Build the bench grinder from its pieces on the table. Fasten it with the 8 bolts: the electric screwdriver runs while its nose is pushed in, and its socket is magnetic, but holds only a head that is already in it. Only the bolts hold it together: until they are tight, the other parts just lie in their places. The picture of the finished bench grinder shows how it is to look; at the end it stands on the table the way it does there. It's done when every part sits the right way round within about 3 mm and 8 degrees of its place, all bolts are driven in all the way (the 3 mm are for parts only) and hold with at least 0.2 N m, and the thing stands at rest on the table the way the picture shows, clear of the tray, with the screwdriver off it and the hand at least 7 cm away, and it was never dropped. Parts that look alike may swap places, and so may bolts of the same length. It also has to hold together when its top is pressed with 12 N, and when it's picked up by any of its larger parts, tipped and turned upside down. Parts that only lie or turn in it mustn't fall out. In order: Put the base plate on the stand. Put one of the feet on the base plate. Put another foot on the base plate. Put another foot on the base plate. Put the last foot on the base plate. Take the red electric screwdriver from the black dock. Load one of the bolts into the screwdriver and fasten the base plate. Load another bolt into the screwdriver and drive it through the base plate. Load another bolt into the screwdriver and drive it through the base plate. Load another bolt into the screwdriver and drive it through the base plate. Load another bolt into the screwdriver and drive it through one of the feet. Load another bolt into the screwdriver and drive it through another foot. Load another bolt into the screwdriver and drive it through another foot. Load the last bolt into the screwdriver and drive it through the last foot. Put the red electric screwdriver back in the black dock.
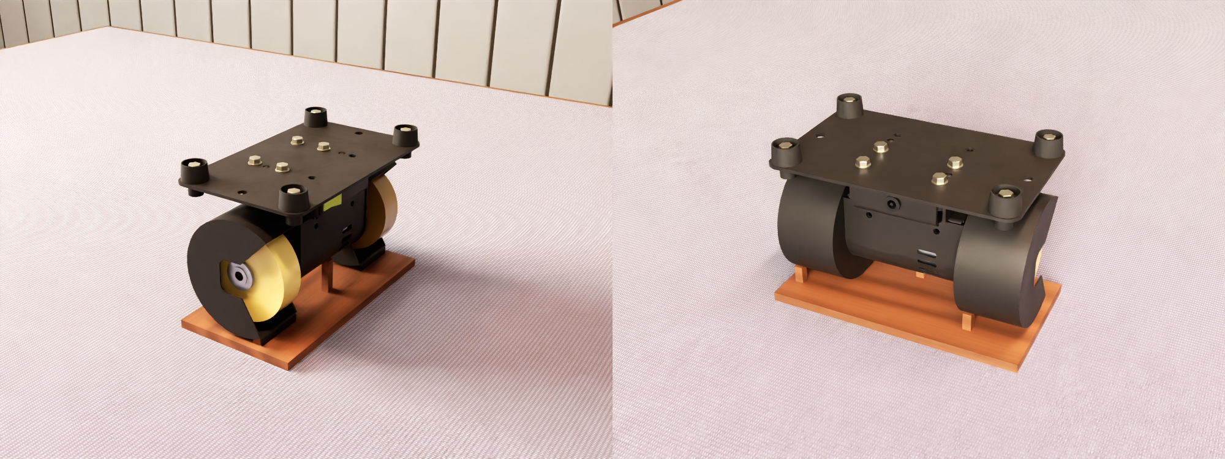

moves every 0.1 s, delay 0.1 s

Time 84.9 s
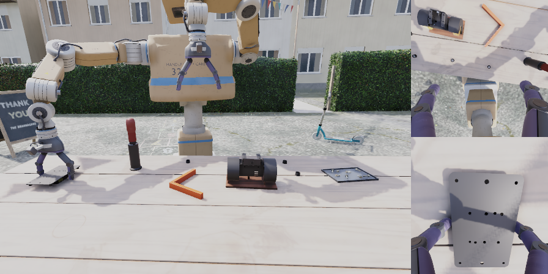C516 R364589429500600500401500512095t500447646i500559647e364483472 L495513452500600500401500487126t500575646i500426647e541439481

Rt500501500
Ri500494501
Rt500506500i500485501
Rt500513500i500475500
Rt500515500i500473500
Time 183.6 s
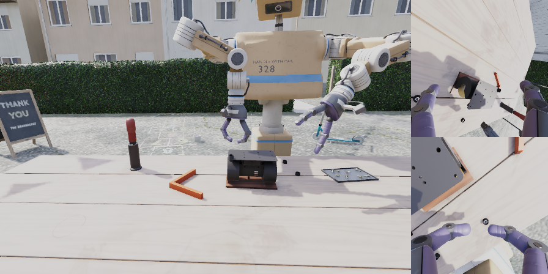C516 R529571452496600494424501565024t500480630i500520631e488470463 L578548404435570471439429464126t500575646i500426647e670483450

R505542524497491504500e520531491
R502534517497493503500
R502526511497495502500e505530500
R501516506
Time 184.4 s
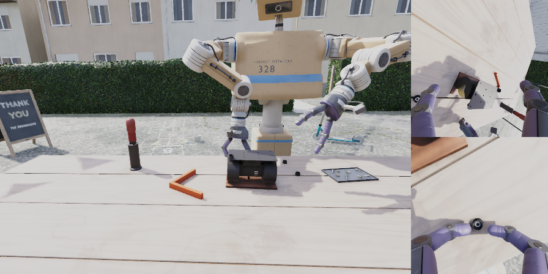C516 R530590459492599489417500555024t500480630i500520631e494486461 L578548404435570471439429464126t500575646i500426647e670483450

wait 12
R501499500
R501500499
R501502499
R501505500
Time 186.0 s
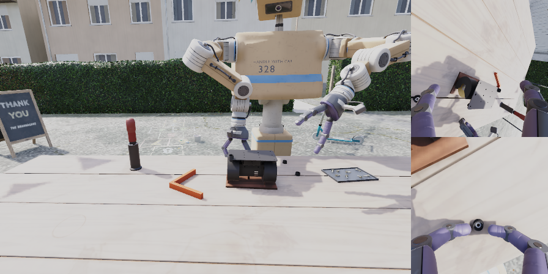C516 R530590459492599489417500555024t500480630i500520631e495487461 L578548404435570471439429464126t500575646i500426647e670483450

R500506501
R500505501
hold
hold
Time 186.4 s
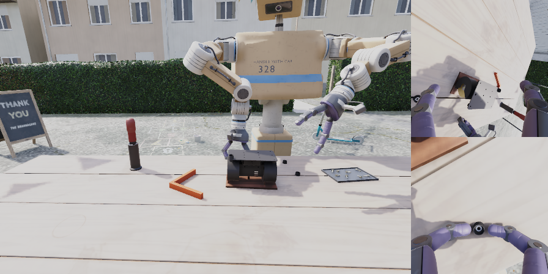C516 R530593459492599489417500555024t500480630i500520631e495489461 L578548404435570471439429464126t500575646i500426647e670483450

Rt500503500i500498500
Rt500505500i500495500
hold
Rt500499500i500499499
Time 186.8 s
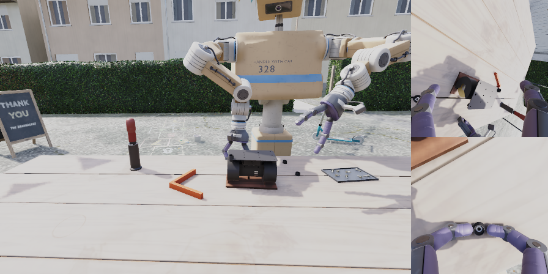C516 R530593459492599489417500555016t500484630i500516631e495489461 L578548404435570471439429464126t500575646i500426647e670483450

Rt500499500i500498499
Rt500500499
Rt500501500
Rt500501500
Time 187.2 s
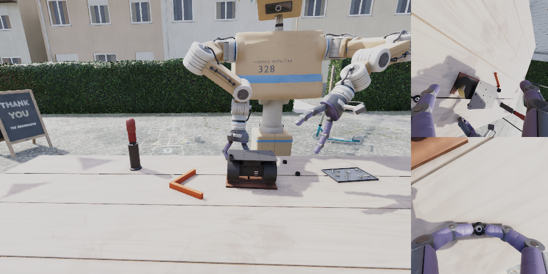C516 R530593459492599489417500555016t500483629i500515630e495489461 L578548404435570471439429464126t500575646i500426647e670483450

Rt500501500
Ri500499500
Rt500501500
hold
Rt500501500
hold
hold
hold
Ri500498500
hold
Rt500501500
hold
hold
Rt500502499
Ri500498499
hold
Rt500501500
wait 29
R500497501
R500494501500499500500
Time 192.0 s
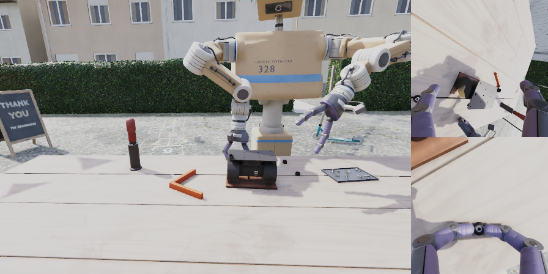C516 R530593459492599489417500555014t500484630i500514630e495488461 L578548404435570471439429464126t500575646i500426647e670483450

R499488500500496500500
R498479497500491500500
R496471492500485500500
R494465486500478501500
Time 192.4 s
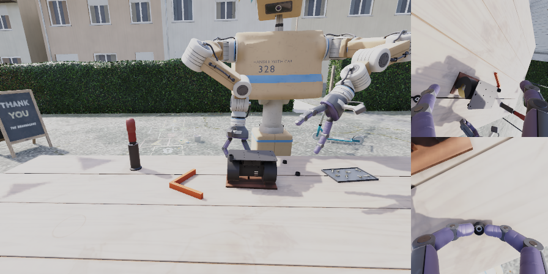C516 R530587457494599488412500547014t500484630i500514630e492481462 L578548404435570471439429464126t500575646i500426647e670483450

R493462480500473501500
R493463474500471500500
R493465468500469500500
R492469464500469500500
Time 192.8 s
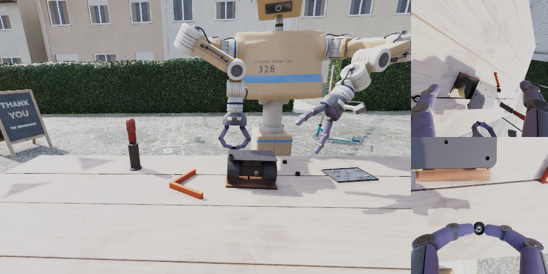C516 R526571447499599486400500508014t500484630i500514630e484468466 L578548404435570471439429464126t500575646i500426647e670483450

R492476465500470500500
R493487469500473500500e501490502
R495498476500478500500
R496504485499485500500
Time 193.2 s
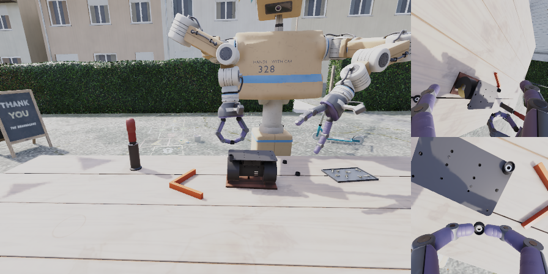C516 R523563432505599487406500466014t500484630i500514630e483463467 L578548404435570471439429464126t500575646i500426647e670483450

R498506492499492500500
R500506498
R501503501
hold
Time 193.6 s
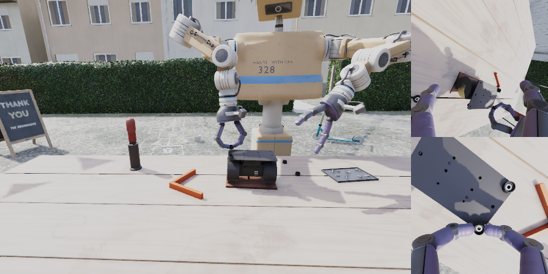C516 R522566429506599487410500456014t500484630i500514630e483465467 L578548404435570471439429464126t500575646i500426647e670483450

hold
R501499501500499500500
hold
hold
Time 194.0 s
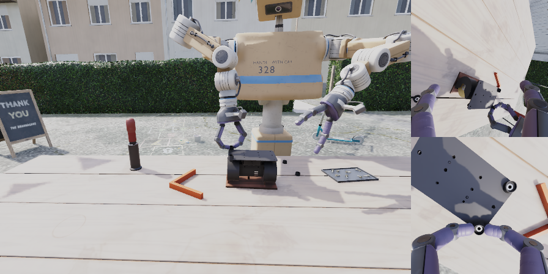C516 R522567429506599487411500455014t500484630i500514630e483465467 L578548404435570471439429464126t500575646i500426647e670483450

hold
hold
hold
R500498501
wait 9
Rt500502499
hold
hold
hold
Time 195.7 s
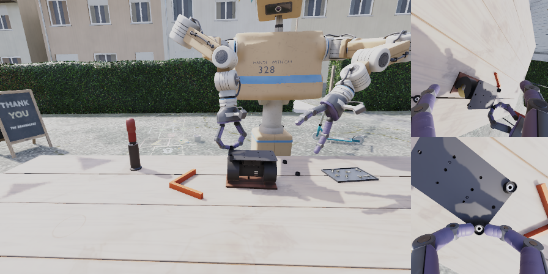C516 R522566429506599487411500455013t500485630i500514630e483465467 L578548404435570471439429464126t500575646i500426647e670483450

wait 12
R500500501
R500501500
R500501500
R500500501
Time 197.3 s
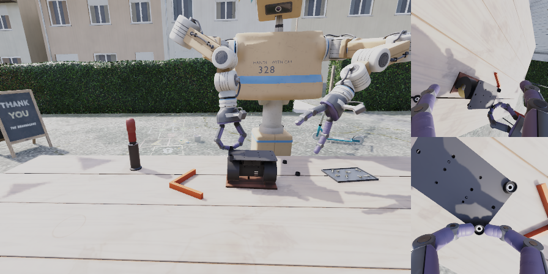C516 R522567428506599487411500455013t500485630i500514630e483466466 L578548404435570471439429464126t500575646i500426647e670483450

hold
hold
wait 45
Rt500501500i500499500 L501497501
Rt500501500i500499500 L501494501
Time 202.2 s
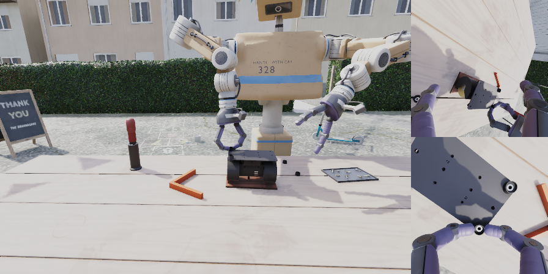C516 R522567428506599487411500455013t500485630i500514630e483466466 L578548404435570471439429464126t500575646i500426647e670483450

Rt500498500i500502500 L501492501
L501490501
L501490502
R501498501t500497500i500503500 L501492502
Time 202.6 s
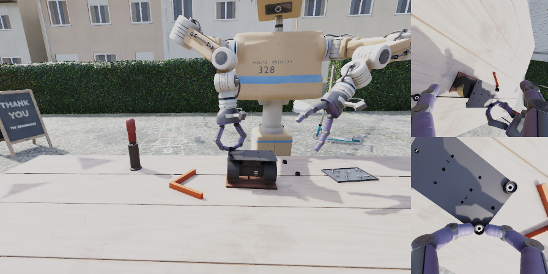C516 R522567428506599487411500455017t500483630i500516630e483466466 L578545404435570471439429464126t500575646i500426647e671481450

R501495501t500497500i500504500 L500494501
R500488501t500497500 L500496501
R500483501
R500480501
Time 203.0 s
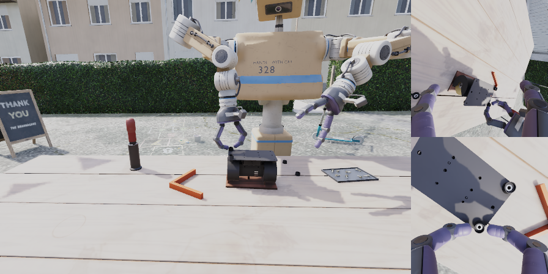C516 R522564428506599487411500455023t500480630i500519631e483463467 L578543404435570471439429464126t500575646i500426647e671480450

R500481502
R501486501
R501491500
hold
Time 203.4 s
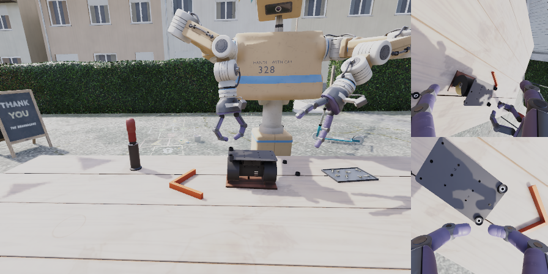C516 R522558428506599487411500455024t500479630i500520631e482460469 L578543404435570471439429464126t500575646i500426647e671480450

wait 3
L501498501
hold
hold
B500495496
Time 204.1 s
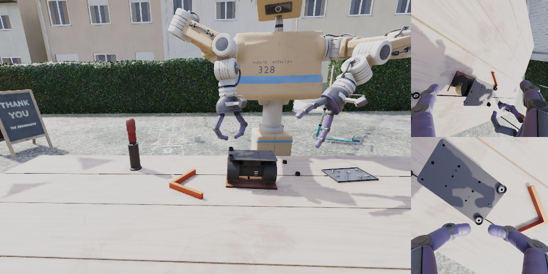C516 R522558428506599487411500455024t500479630i500520631e482460469 L578543404435570471439429464126t500575646i500426647e671480450

B501483484
B502467471
B502456461
B502451456
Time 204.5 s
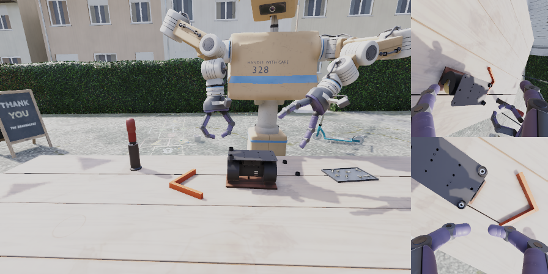C516 R501558434505599487407500462024t500479630i500520631e465460478 L555543405433570476437429469126t500575646i500426647e651480444

B503452457
B503460465
R505497501 B501474477
hold
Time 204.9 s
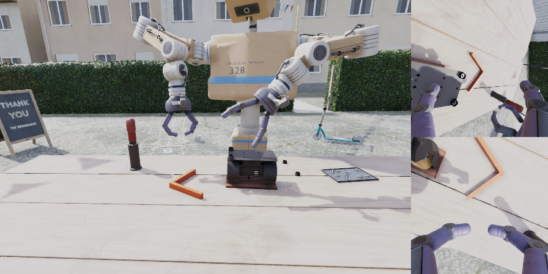C516 R473558444504599486404500472024t500479630i500520631e443460491 L524543410431571483433429476126t500575646i500426647e626480438

hold
hold
hold
hold
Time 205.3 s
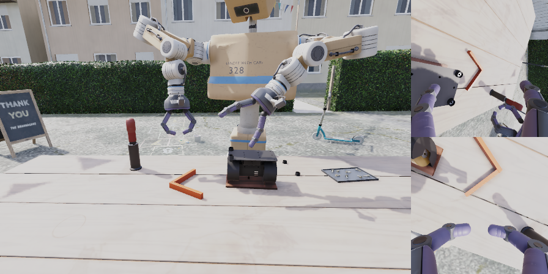C516 R474557444504599487404500473024t500479630i500520631e443460491 L525543410431570484434429476126t500575646i500426647e624480438

hold
hold
hold
hold
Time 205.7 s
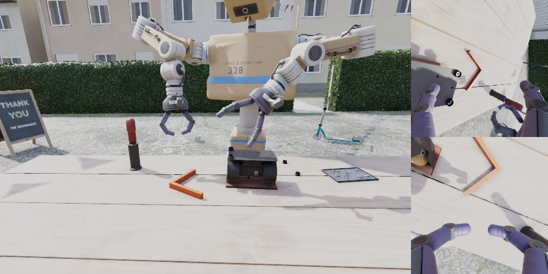C516 R474558445504599486404500473024t500479630i500520631e443460491 L525543410431570484434429476126t500575646i500426647e624480438

hold
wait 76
Lt500499500i500501500
L503499503501499500500t500495500i500505500
L507500507502496500500t500494500i500506500
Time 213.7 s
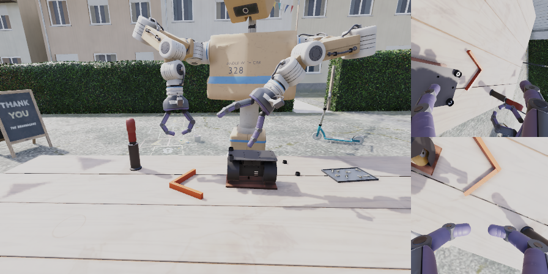C516 R474558444504599486404500472024t500479630i500520631e443460491 L525543410431570484434429475126t500573646i500428647e625480438

L514503513505492499500t500488500i500512500
L521507519508488499500t500489500i500511500
L528511524511484499500t500491500i500511500
L532514530513482498500t500494500i500511500
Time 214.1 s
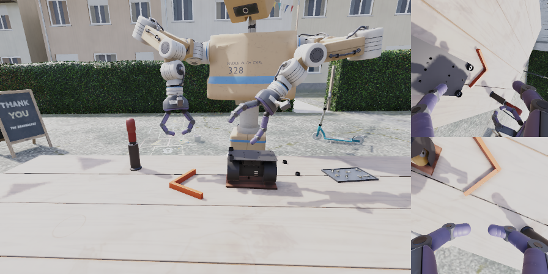C516 R474558445504599486404500472024t500479630i500520631e443460491 L534547418435573480439434456102t500560646i500441647e633483439

L534516532514480497500t500495500i500511500
L536517532514479497500t500495500i500511500
L536517532514479498500t500494499i500511496
L535518531514480498500t500493500i500511492
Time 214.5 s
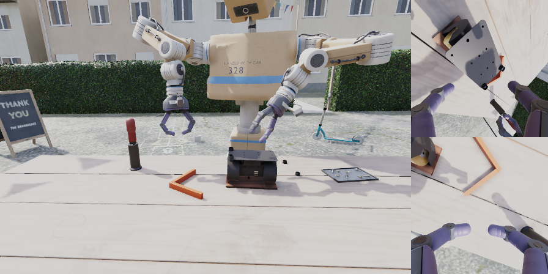C516 R474557445504599486404500472024t500479630i500520631e443460491 L550555431445580477456448427082t500553646i500454646e642486441

L533520530515480497500t500492500i500512486e510504503
L532521529515479497500t500492497i500512487
L530522527515479497500t500492494i500511491
L531524527515479497500t500492491i500511496
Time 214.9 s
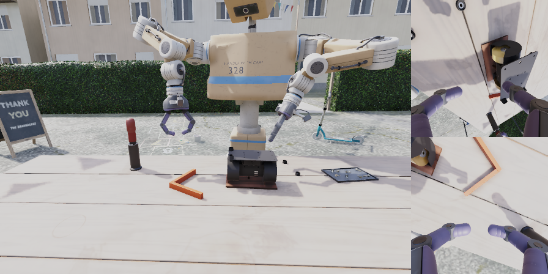C516 R474558444504599486404500472024t500479630i500520631e443460491 L564564443455587479481468407056t500543643i500470632e646489442

L530526527514479497500t500489489i500509499
L529528526514479498500t500489490i500505500
L525530522514481498500t500491493i500505500
L521533517512482498500t500494497i500503500
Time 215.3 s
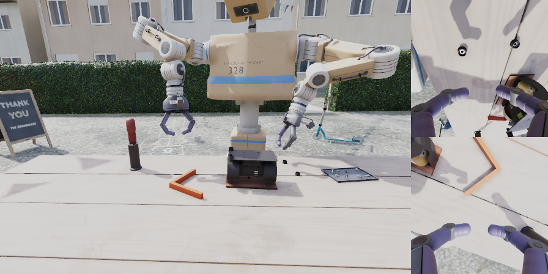C516 R474557445504599486404500472024t500479630i500520631e443460491 L577577454463592486511489401035t500530631i500478631e652497446

L515531511510486498500t500495499
L509525507507490499500t500495500
L504515504504494499500
L502508502t500495498i500504498e499502500
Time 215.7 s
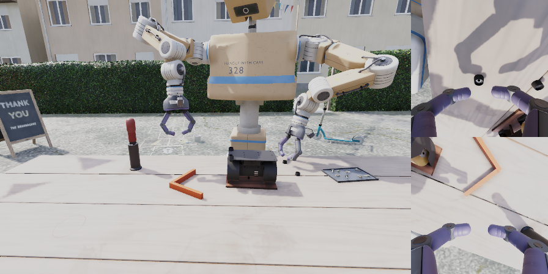C516 R474557444504599487404500472024t500479630i500520631e443460491 L582588457468594490527500404027t500524630i500480631e654504450

L500503501t500493497i500510496
Lt500490495i500514492
Lt500492497i500510495
Lt500503503i500492504
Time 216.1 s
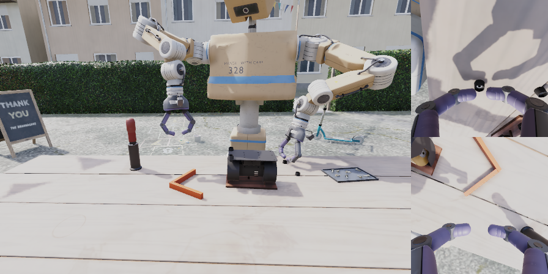C516 R474558444504599486404500472024t500479630i500520631e443460491 L582590457468594491528500404006t500514626i500492624e654504450

Lt500506504i500488506
hold
hold
hold
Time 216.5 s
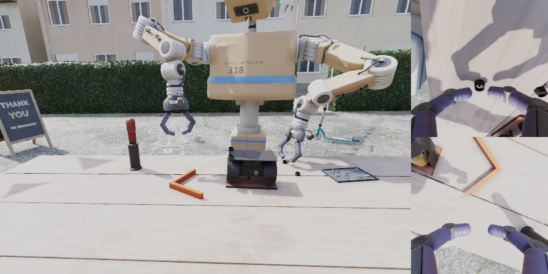C516 R474557444504599486404500472024t500479630i500520631e443460491 L582589457468594490527500404023t500520630i500480630e654504450

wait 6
L499499501
L497500500
L497503500
L499505501
